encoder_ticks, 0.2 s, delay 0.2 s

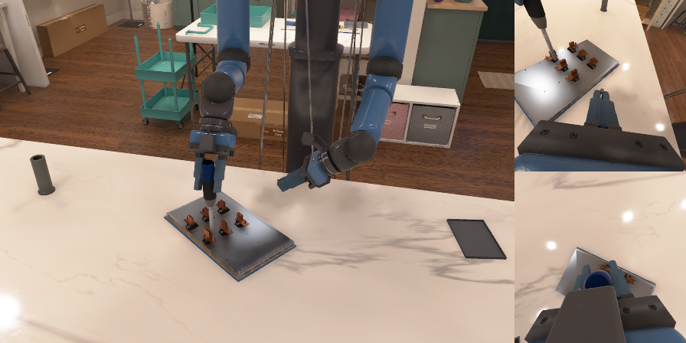R joints -10 0 104 -5 -73 11, 545 -151 177, 52 1 -85, 0 -100 -2, 35. L joints -8 -7 87 55 -78 86, 380 -4 102, 1 -81 -59, -100 -1 -1, 3. Torso joints 785. Camera 1369 166 747, -83 -20 -52, -24 97 0
1932,2048,3234,1993,1215,2170,35,1961,1971,3036,2673,1164,3030,3,785

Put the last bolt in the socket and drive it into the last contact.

1932,2050,3251,1993,1196,2169,0,1961,1970,3037,2673,1164,3030,6,785
